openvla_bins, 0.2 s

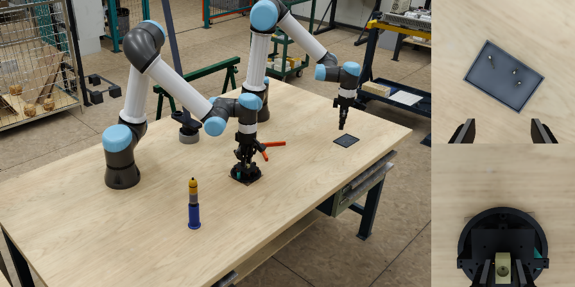R 129 73 1781, 1 86 51, -74 35 -58, 24. L 604 -99 2031, -1 85 52, -27 50 -82, 60. Camera 1067, 0 -85 -52

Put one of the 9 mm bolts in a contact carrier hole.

128 122 125 128 128 128 71 128 128 128 128 128 128 180
